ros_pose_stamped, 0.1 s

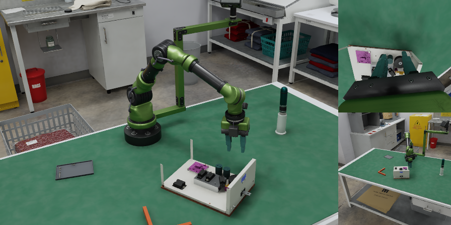R 455 181 129, -2 9 -100, 72 69 5, 40. Camera 1417 -569 905, -79 40 -46, 47 88 -4
pose: {position: {x: 0.4555, y: 0.1809, z: 0.1295}, orientation: {x: -0.393, y: -0.918, z: -0.039, w: 0.027}}
gripper: {position: 0.0401}

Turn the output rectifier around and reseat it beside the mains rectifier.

pose: {position: {x: 0.4767, y: 0.1404, z: 0.1125}, orientation: {x: -0.328, y: -0.944, z: -0.023, w: 0.014}}
